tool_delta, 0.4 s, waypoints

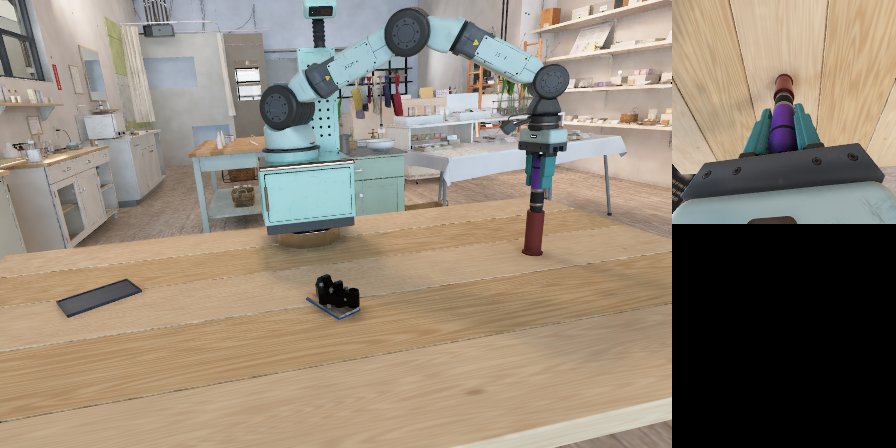R 469 212 944, 1 100 0, -32 1 95, 30. Camera 392, -2 29 96, 100 6 0

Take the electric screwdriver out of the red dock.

R500500440499501500470
